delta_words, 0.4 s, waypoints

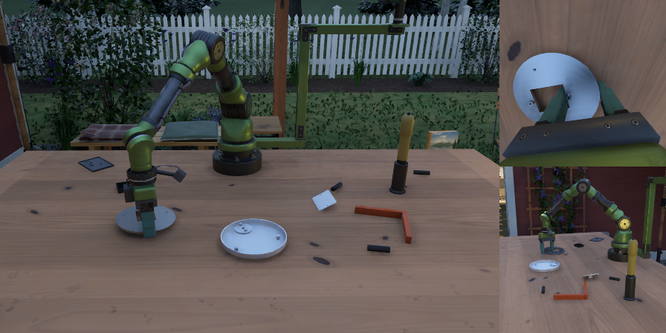R -253 524 887, 0 100 0, 32 0 -95, 57. Camera 539, 0 38 92, 100 0 0

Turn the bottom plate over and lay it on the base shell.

R right 1 up 13 away 1 cw 1 close 10
